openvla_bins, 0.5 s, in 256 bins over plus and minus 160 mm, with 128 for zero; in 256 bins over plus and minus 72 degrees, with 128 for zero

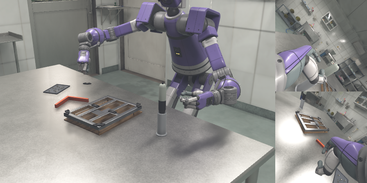R -304 -104 1774, 1 94 35, -5 35 -94, 16, tips 17 25 107, 17 69 107, 7 43 74, -10 40 66. L 170 19 1222, -96 -10 27, 28 -34 90, 16, tips 17 -25 107, 17 -69 108, 6 -43 74, -10 -40 66. Base. Camera 636, -1 -94 -35

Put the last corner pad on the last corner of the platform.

117 129 180 127 128 127 43 128 128 128 128 128 128 128 128 128 128 128 128 128 128 128 128 128 128 44 128 128 128 128 128 128 128 128 128 128 128 128 128 128 128
